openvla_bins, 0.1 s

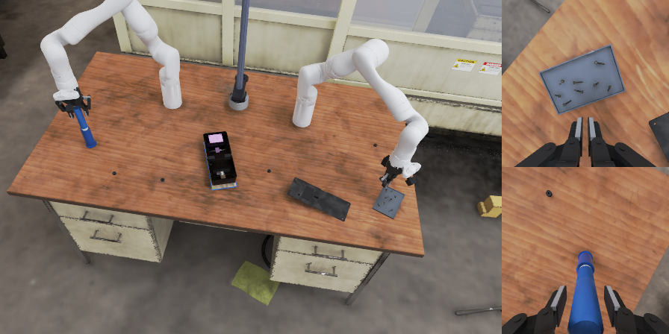R -723 -228 1639, -6 61 79, -98 13 -17, 50. L 568 65 1637, -5 62 79, -80 45 -40, 7. Camera 2151, 5 -61 -79

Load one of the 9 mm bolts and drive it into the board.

128 128 129 129 128 128 29 128 128 128 128 128 128 25
